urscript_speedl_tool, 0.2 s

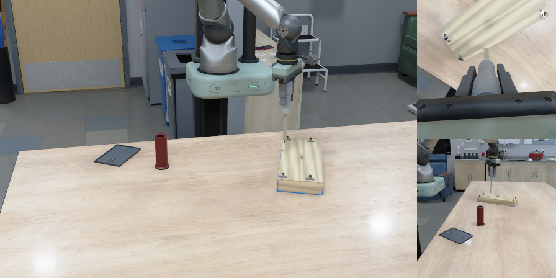R 242 546 1592, 3 100 4, -55 5 -83, 35. Base. Camera 771, 0 39 92, 100 0 0

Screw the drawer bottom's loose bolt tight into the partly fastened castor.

speedl(in_tool([-0.029, -0.039, 0.004, 0.04, 0.03, 0.71]), a=5)
rq_move(197)
set_base([0.000, 0.000, 0.00])
